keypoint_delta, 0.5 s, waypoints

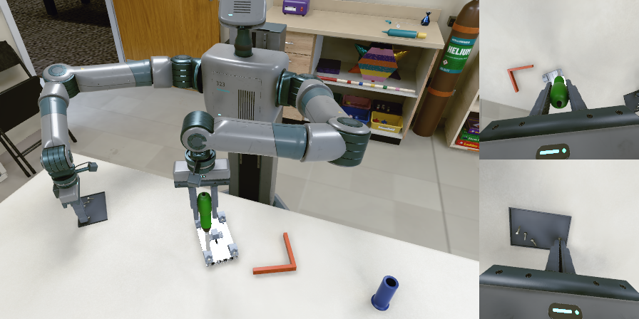R -533 867 754, 1 100 0, 35 0 -94, 3. L -86 650 582, 0 100 0, -100 0 -9, 36. Base. Camera 889, 0 63 78, 100 -1 0

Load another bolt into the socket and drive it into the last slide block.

R538472516567492467557485474 L500499500510500501491500500 B500500500
